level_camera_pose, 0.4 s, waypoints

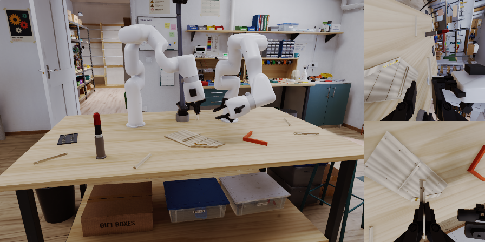R 82 300 1182, 21 98 -1, 97 -21 -11, 3. L 188 307 1128, -94 35 0, -35 -93 13, 30. Camera 1245, 0 30 96, 100 0 0
R520575545521598499597479489003 L547577532406535500465407513030

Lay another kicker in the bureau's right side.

R523593548507600499583494445000 L571582539416555501450423539030
